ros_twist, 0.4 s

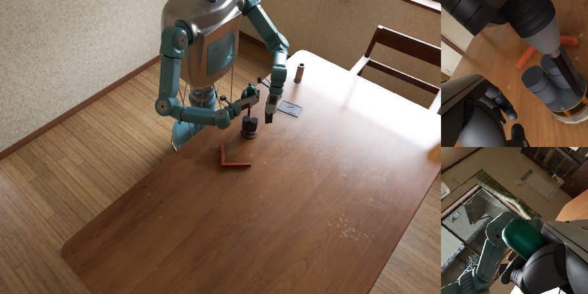R 429 -108 992, -50 86 14, 87 50 5, 0, tips 12 51 119, 20 36 118, 6 40 75. L 543 -116 845, 0 0 -100, -50 87 0, 1, tips 18 -35 106, 18 -59 108, 7 -43 74. Base. Camera 1080 -1088 2031, -40 47 -79, 75 66 1

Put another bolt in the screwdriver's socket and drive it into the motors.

right_twist: {linear: {x: 0.000, y: 0.000, z: 0.000}, angular: {x: 0.00, y: 0.00, z: 0.00}}
right_gripper: {position: 0.000}
right_thumb: {thumb_x: 0.000, thumb_y: 0.000, thumb_z: 0.000}
right_index: {index_x: 0.000, index_y: 0.000, index_z: 0.000}
right_middle: {middle_x: 0.000, middle_y: 0.000, middle_z: 0.000}
left_twist: {linear: {x: 0.000, y: 0.000, z: 0.000}, angular: {x: 0.00, y: 0.00, z: 0.00}}
left_gripper: {position: 0.001}
left_thumb: {thumb_x: 0.000, thumb_y: 0.000, thumb_z: 0.000}
left_index: {index_x: 0.000, index_y: 0.000, index_z: 0.000}
left_middle: {middle_x: 0.000, middle_y: 0.000, middle_z: 0.000}
cmd_vel: {linear: {x: 0.000, y: 0.000}, angular: {z: 0.000}}
